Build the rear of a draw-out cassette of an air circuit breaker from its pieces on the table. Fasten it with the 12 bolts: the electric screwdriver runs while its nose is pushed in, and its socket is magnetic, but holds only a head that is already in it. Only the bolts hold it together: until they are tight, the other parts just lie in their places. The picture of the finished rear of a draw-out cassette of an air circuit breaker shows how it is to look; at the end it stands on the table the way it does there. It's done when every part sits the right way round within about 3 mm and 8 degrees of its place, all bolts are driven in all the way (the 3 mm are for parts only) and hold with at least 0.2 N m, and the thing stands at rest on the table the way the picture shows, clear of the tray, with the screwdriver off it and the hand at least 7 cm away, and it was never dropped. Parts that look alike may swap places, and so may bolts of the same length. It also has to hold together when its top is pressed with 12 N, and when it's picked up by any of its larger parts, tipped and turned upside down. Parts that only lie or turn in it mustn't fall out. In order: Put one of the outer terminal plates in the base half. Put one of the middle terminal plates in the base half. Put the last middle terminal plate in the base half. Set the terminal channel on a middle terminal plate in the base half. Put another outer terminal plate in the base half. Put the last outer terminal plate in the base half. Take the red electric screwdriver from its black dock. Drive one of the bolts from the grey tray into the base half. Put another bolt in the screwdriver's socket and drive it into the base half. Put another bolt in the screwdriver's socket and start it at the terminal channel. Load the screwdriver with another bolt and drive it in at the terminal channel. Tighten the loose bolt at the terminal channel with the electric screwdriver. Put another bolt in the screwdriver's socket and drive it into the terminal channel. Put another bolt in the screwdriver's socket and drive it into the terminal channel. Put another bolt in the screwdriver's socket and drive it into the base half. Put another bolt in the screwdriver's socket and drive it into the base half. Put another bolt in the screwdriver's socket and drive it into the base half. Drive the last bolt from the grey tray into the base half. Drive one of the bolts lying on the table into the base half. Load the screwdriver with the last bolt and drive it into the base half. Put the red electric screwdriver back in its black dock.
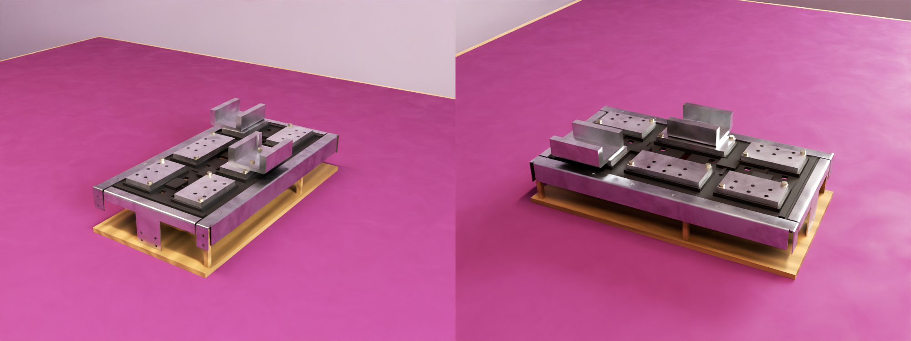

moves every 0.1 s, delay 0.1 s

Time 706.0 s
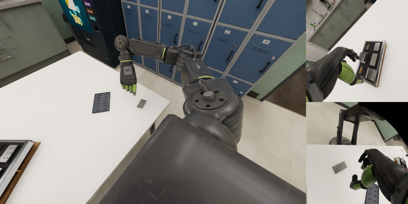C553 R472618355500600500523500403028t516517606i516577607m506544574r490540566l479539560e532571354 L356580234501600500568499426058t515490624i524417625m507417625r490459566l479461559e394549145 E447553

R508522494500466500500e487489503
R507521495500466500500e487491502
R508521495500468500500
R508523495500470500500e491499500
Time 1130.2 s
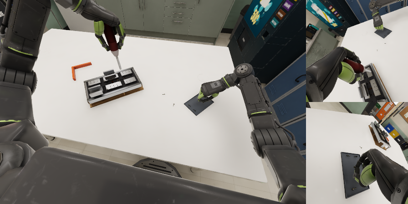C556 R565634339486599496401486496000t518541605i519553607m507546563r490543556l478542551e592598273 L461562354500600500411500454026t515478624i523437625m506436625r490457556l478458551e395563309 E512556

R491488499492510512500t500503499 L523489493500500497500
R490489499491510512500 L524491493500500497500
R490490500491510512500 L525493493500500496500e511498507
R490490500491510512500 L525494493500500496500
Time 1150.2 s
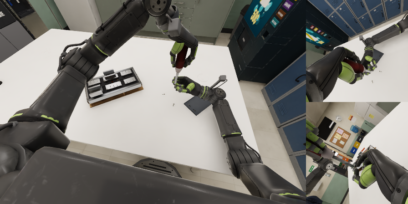C556 R521604341409483463462501592001t518535606i518559607m507545565r490542557l478542552e576617261 L523573342497600501402498479026t515479624i524438625m506437625r490457556l478458551e438563325 E512556

Rm499500506r500500503l501499503
Rt500499501m500500502r500500502l500500502
Rm500500502r500500502l500500502
Rm500500502r500500502
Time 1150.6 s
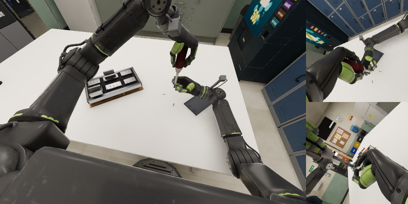C556 R521604341409483462462501592003t518534606i518560607m506544571r490541562l478540557e576617261 L523573341497600501402497479026t515479624i524438625m506437625r490457556l478458551e438563325 E512556

R500499499r500500502
R501500500r500500502l500500501
R505501501501500499500t500505500i501496501m500499502r500499502l501499502
R510503502503500498500 L499497499
R518506504509501494500t500502499i500499500m500500501l501500500 L497496499
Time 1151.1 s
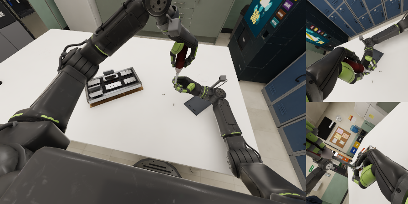C556 R522604341409483462462501592002t518534607i518559608m506544573r490541565l478539559e576617261 L523573341497600501402498479026t515479624i524438625m506437625r490457556l478458551e438563325 E512556

R525508506518501490500t500503497i500497497m500500497r500500498l500500498 L494494500
R531509506527499485500t500499500i500501500m500501500r500500501l500501500 L485494504501501500500
R534509505534497481500m500500501r500500501l500500501 L473495509501502500500
R537510504538494479500t500497501i500503501l500500501 L461498512500503500500t500485497
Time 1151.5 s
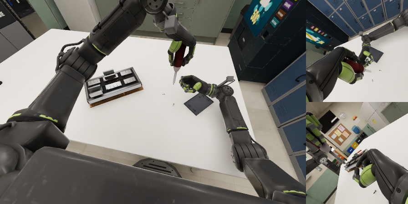C556 R532609344408506461461484591000t518539605i519556606m506544572r490540565l479539559e580612266 L520571342497600501402498479026t515478624i524438625m506437625r490457556l478458551e435562325 E512556

R538512502538491478500 L454500514499503500500
R539514501537487477500t500498500 L451502515500503500500
R538517501536484476500i499501500 L449503516500502500500
R537518502534481475500 L449503516500502500500t501485497
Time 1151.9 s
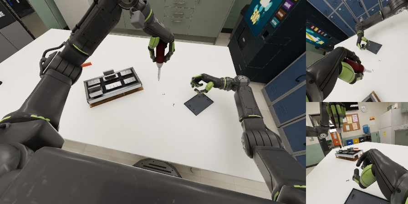C556 R549617345423555467440455566000t518536606i519559607m506544574r490540566l479539560e587601274 L502572349498600502401498483026t515479624i524438625m506437625r490457556l478458551e422565322 E512556

R536518501531479474500 L451503517500503500500
R534518500528477473500 L452504517
R531520499525475472500 L451506517500502501500
R525519499520477475500 L452506516500502501500e478498488
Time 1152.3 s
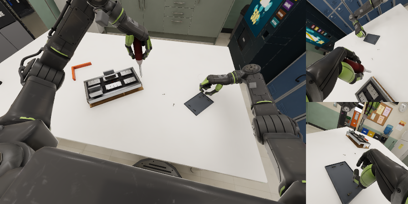C556 R566627347460590483410464522001t518535606i518559608m506544574r490540566l479539560e591588281 L480575357498600502401498486026t515479624i524438625m506437625r490457556l478458551e409567316 E512556

R519516499515482480500 L453506517500503500500
R512511499509488486500 L454506517500503500500
R507507499504494493500 L455506517
R503502499502498497500 L455506517500502501500
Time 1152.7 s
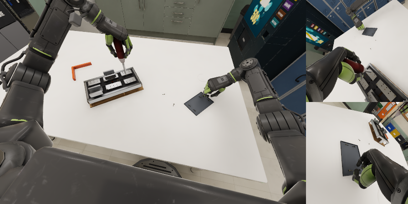C556 R577635348492600498401492490001t518535606i518559608m506544574r490540566l479539560e592586282 L460578365498600502400498490026t515478624i524438625m506437625r490457556l478458551e400566311 E512556

L455508517500503501500
L457510515500503501500
L459513513501502501500
L467514509501502500500
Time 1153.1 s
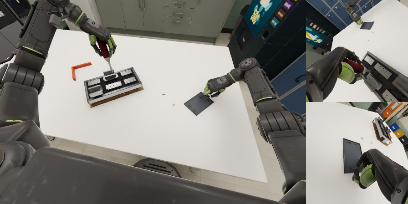C556 R578636348495600500401495488001t518535606i518559608m506544574r490540566l479539560e593586282 L440583373498600501400498494026t515478624i524438625m506437625r490457556l478458551e398565310 E512556

L478513505
R500499499 L489510502
L497505500
L500501499500500501500
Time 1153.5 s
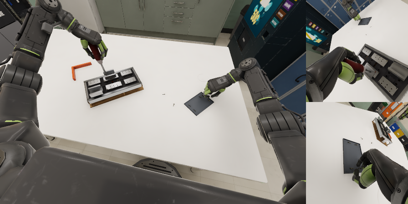C556 R578636348495600500401495489001t518535606i518559608m506544574r490540566l479539560e593586282 L430589376499600502400499496026t515478624i524438625m506437625r490457556l478458551e397566309 E512556

hold
hold
hold
hold
hold
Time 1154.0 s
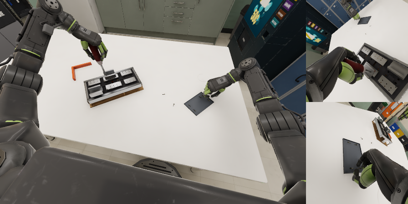C556 R577636348495600500401495489001t518535606i518559608m506544574r490540566l479539560e593586282 L429590376498600502400498496026t515478624i524438625m506437625r490457556l478458551e397566309 E512556

hold
Lt502485497
hold
hold
Lt501485497
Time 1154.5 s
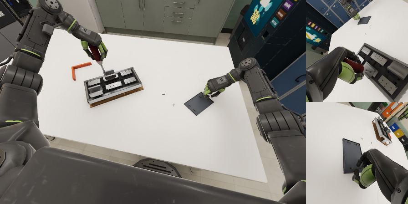C556 R577636348494600500401495488001t518535606i518559608m506544574r490540566l479539560e592586282 L429590376498600502400498496026t515478624i524438625m506437625r490457556l478458551e397566309 E512556

hold
hold
hold
hold
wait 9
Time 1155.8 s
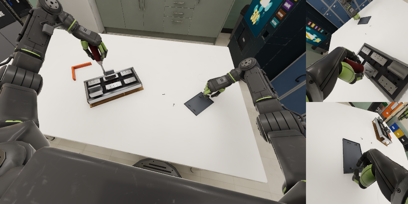C556 R577636348495600500401495489001t518535606i518559608m506544574r490540566l479539560e592586282 L429590376498600502400498496026t515478624i524438625m506437625r490457556l478458551e397566309 E512556

hold
hold
hold
hold
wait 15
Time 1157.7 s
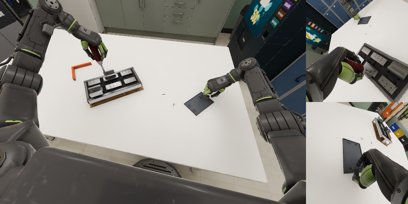C556 R577636348495600500401495489001t518535606i518559608m506544574r490540566l479539560e592586282 L429590376498600502400498496026t515478624i524438625m506437625r490457556l478458551e397566309 E512556

hold
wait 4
Lm500505498
hold
hold
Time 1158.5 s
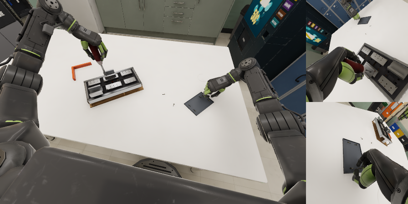C556 R577636348495600500401495489001t518535606i518559608m506544574r490540566l479539560e592586282 L429590376498600502400498496026t515478624i524438625m506437625r490457556l478458551e397566309 E512556

hold
hold
hold
hold
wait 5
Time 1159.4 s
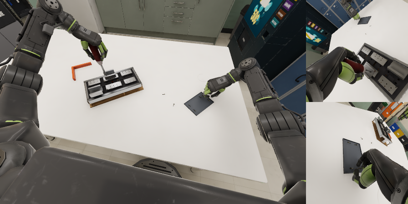C556 R577636348495600500401495489001t518535606i518559608m506544574r490540566l479539560e592586282 L429590376498600502400498496026t515478624i524438625m506437625r490457556l478458551e397566309 E512556

L502499498
L502500498
L502501498
L503501497
L503502497
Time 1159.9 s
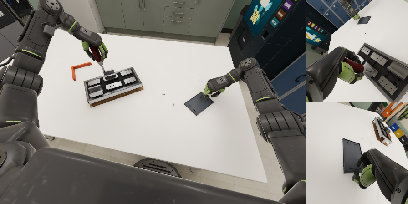C556 R577636348494600500401495489001t518535606i518559608m506544574r490540566l479539560e592586282 L430591376498600502400498496026t515478624i524438625m506437625r490457556l478458551e397567309 E512556

L502502497
L501502498
L501501498
L501500498
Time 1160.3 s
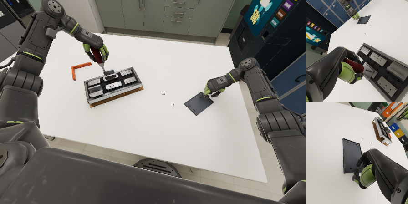C556 R577636348494600500401495489001t518535606i518559608m506544574r490540566l479539560e592586282 L430593375498600502400498496026t515478624i524438625m506437625r490457556l478458551e396568308 E512556

L501499499
hold
hold
hold
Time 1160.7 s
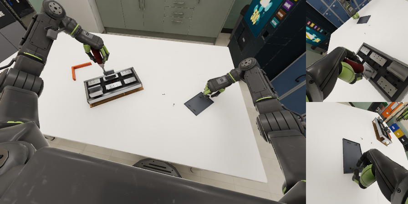C556 R577636348495600500401495489001t518535606i518559608m506544574r490540566l479539560e592586282 L430594375498600501400498496026t515478624i524438625m506437625r490457556l478458551e396568308 E512556

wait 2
L501498498t501483496i498510497m500506498
L501500498t502475493i497513495m500510496
L501503499t502474493i497514495
L501504499t502472491i498516494m499513495
L501505498
L500506499
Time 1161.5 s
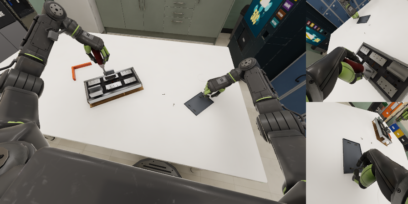C556 R577636348494600500401495489001t518535606i518559608m506544574r490540566l479539560e592586282 L430595376498600502400498496025t515478624i523438625m507437625r490457556l478458551e396569308 E512556

hold
L500504499t502471492
hold
L500504499
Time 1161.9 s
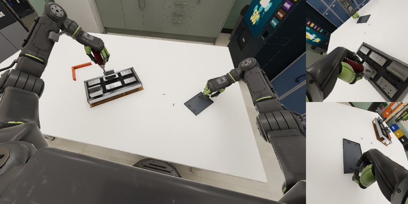C556 R577636348494600500401494488001t518535606i518559608m506544574r490540566l479539560e592586282 L430596376498600502400498496025t515478624i524439625m506438625r490457556l478458551e396569308 E512556

L500505499
hold
hold
Lt502471491
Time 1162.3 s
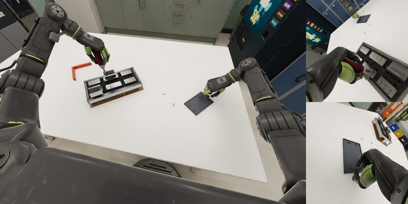C556 R577636348494600500401494488001t518535606i518559608m506544574r490540566l479539560e592586282 L430596376498600502400498496025t515478624i524439625m506438625r490457556l478458551e396569308 E512556

L500505499
hold
hold
hold
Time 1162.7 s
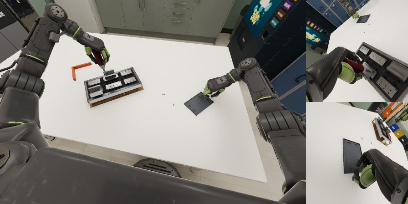C556 R577636348494600500401494488001t518535606i518559608m506544574r490540566l479539560e592586282 L430596376498600502400498496025t515478624i524439625m506438625r490457556l478458551e396569308 E512556

hold
Le509514502
hold
hold
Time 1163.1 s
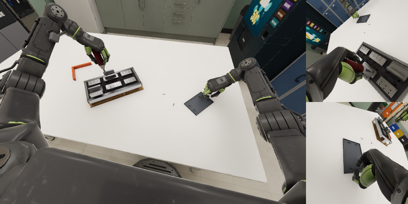C556 R577636348494600500401494488001t518535606i518559608m506544574r490540566l479539560e592586282 L430596376498600502400498496025t515478624i524439625m506438625r490457556l478458551e397571309 E512556

L500504499
hold
L500505499
hold
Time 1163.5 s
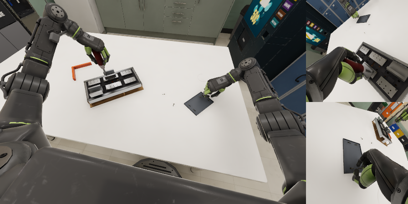C556 R577636348494600500401494488001t518535606i518559608m506544574r490540566l479539560e592586282 L430596376498600502400498496025t515478624i524439625m506438625r490457556l478458551e398572309 E512556

hold
L500505499
hold
R500500498
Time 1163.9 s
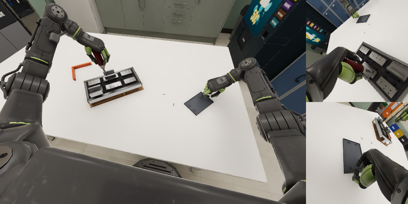C556 R577636348494600500401494489001t518535606i518559608m506544574r490540566l479539560e592586282 L430596376498600502400498496025t515478624i524439625m506438625r490457556l478458551e398572309 E512556

R500502497500498500500
R501505495500496500500 L500505499
R500508494500495500500
R500510494500495500500
